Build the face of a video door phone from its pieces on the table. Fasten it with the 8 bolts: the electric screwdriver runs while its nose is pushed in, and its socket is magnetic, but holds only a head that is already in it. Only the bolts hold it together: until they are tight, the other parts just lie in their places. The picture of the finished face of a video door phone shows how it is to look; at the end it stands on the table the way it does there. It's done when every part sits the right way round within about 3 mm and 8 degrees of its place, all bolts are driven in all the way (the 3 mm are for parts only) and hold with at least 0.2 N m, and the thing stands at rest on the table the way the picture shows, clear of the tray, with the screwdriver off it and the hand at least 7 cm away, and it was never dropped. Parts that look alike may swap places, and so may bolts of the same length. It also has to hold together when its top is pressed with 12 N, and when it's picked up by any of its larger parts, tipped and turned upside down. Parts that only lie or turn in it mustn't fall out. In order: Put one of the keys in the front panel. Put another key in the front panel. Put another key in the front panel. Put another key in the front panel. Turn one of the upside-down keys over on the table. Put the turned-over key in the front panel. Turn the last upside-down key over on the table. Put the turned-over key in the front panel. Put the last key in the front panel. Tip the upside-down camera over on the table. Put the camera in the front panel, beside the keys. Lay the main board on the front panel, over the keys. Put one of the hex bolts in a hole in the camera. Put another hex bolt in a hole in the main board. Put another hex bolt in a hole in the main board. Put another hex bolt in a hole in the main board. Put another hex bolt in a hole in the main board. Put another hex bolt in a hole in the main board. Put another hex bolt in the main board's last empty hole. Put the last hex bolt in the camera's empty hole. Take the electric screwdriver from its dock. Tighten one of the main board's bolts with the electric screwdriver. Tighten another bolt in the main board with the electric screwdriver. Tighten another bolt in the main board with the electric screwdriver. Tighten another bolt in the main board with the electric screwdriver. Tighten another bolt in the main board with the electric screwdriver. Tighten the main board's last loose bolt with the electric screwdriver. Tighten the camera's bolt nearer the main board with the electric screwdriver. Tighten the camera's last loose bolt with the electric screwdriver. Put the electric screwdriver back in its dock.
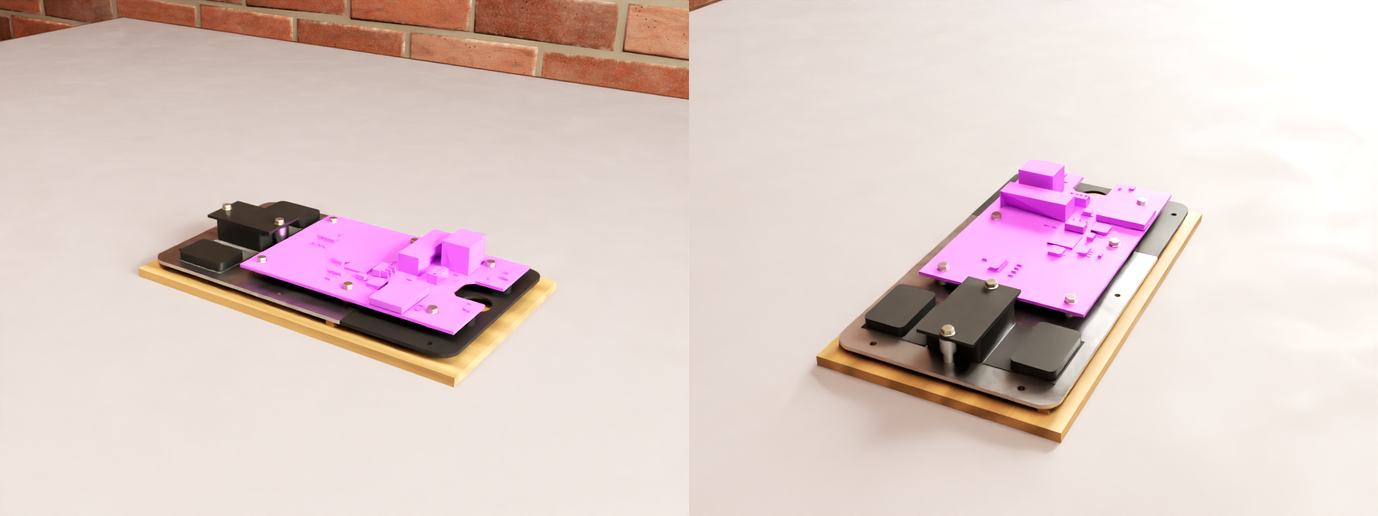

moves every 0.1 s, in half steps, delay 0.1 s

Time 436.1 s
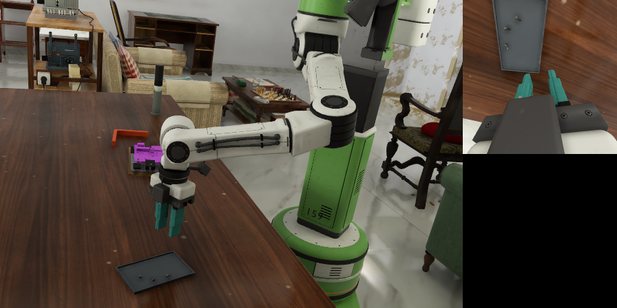C521 R481640476498600499421499562032e562562481

R519538431500510500500
R513534453500508500500
R509524468500506500500
R504512483
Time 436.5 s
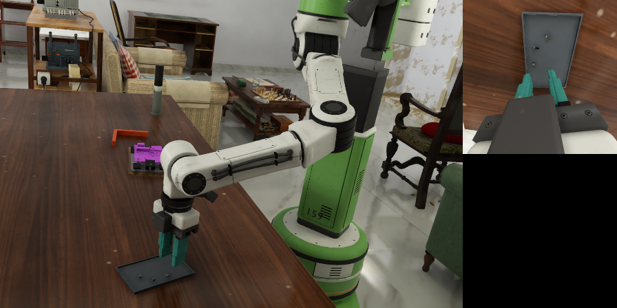C521 R485648461499600500426499568032e562565482

hold
hold
hold
hold
hold
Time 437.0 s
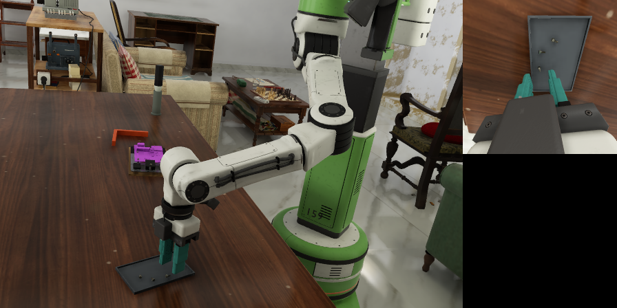C521 R486649459499600500427499569032e561566482

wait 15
R500500500500500500480
R500502500
R500504500
R498508501500502500500
R498512501
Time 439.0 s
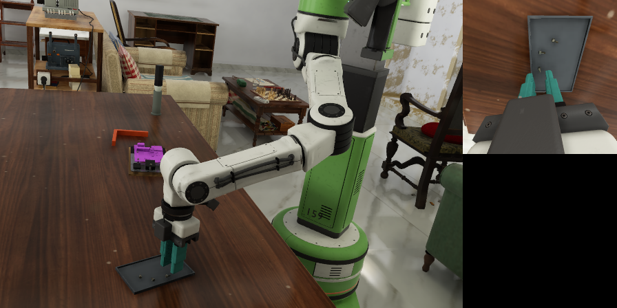C521 R486650459499600500427499569018e561566482

R498514501
R500512500500502500500
R500510500
R500508500
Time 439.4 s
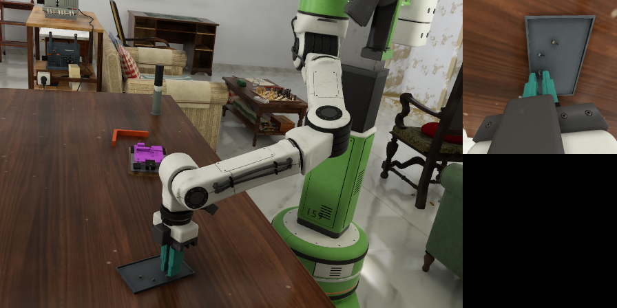C521 R486653459499600501428499570012e560568483

R501506502
R501504502
hold
R498500501
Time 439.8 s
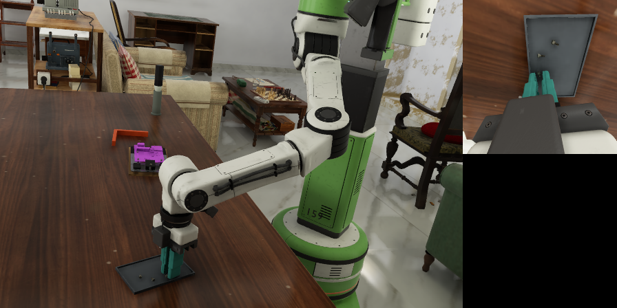C521 R486654459499600501428499570012e560569483

R497498503
hold
R499500503
R498502501
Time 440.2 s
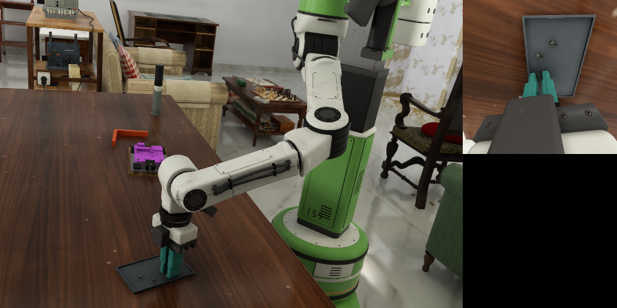C521 R485654460499600500428499570012e560569483

R498504501
R500504500
R500504500
Re495494498
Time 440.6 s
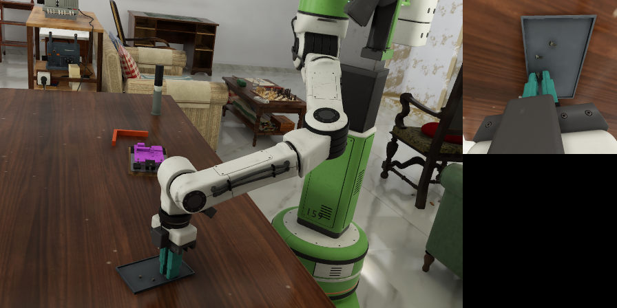C521 R485655460499600501428499570012e560569484

hold
R500500500
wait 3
R500500500500500500488
hold
hold
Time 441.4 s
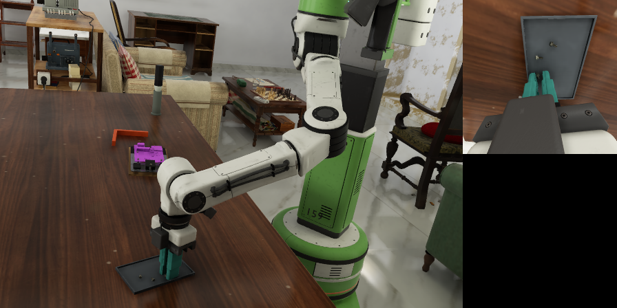C521 R485655460500600500428499570012e559568483

hold
hold
hold
hold
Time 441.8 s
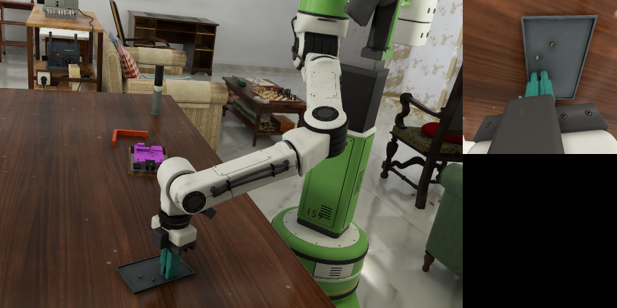C521 R485655460500600500428499570006e559568483

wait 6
R501498502
R501494502
R500490500500504500500
R499488498500510500500
R500490500500520500500
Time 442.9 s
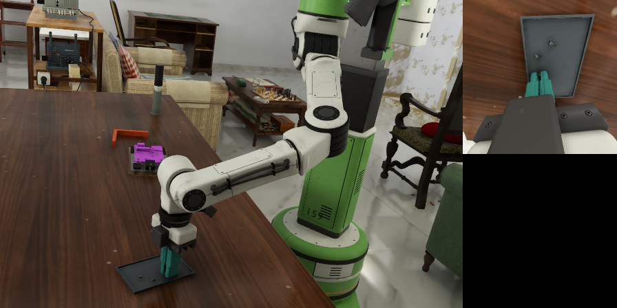C521 R485654460500600500430499571006e559568483

R500494500500530500500
R500498500500534500500
R500498500500536500500
R501498502500538500500
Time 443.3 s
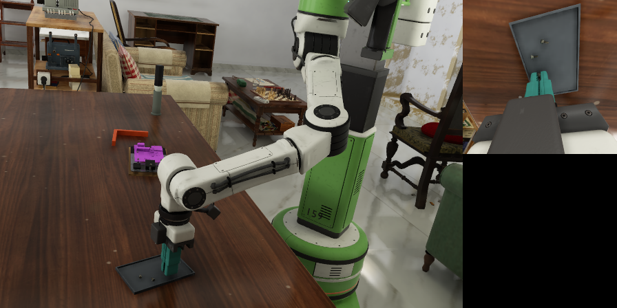C521 R485653460500600501447499585006e559567483

R498498501500538500500
R498500501500538500500e497490497
R498500501500538500500
R500498500498538501500
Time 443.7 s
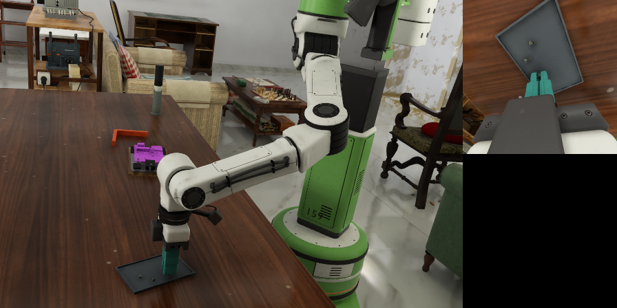C521 R485653460500600501473499596006e559566483

R501500502500538500500
R500500500500538500500
R500500500500538500500
R500498500500538500500
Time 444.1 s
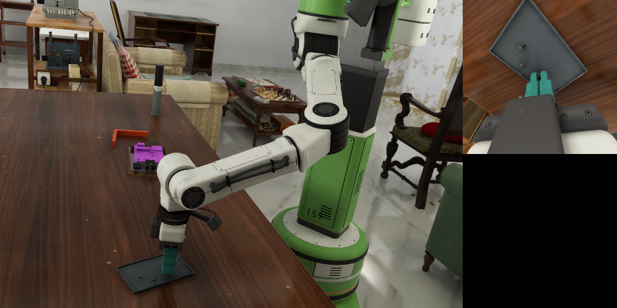C521 R484653460500600500501500600006e559566482

R500498500500538500500
R498500501500538500500e495492498
R498500501500538500500
R500498500500538500500
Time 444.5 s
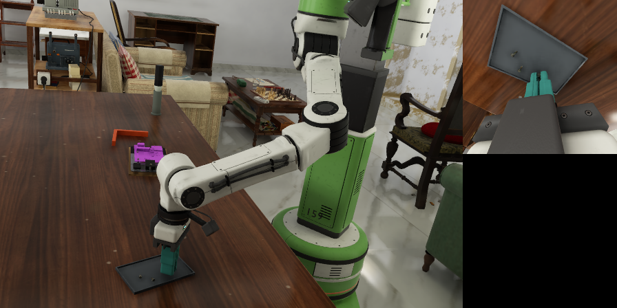C521 R484653460500600501529499596006e559565482

R500498500500538500500
R500500500498538501500
R498500501498538501500
R499500503500538500500
